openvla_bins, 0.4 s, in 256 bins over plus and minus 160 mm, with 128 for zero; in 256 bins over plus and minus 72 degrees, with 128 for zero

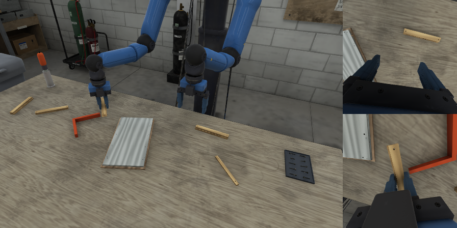R -335 -41 1091, 0 81 59, -97 15 -21, 21. L 86 -29 913, 0 82 58, 91 24 -34, 94. Base. Camera 665, 1 -82 -58

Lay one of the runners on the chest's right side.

177 160 85 128 83 96 0 128 128 128 128 128 128 255 128 128 128
